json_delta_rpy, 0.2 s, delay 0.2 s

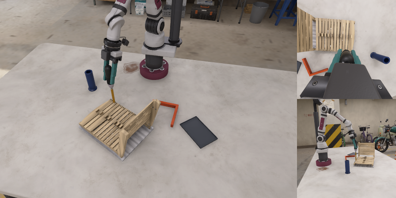R 350 -129 194, 26 -14 -96, -46 -89 1, 31. Camera 993 191 765, -69 -16 -70, -22 98 -1

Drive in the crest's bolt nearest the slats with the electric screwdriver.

{"arm": {"rotation": {"roll": -0.1, "pitch": -0.1, "yaw": 0.1}, "grip": 0.00}}
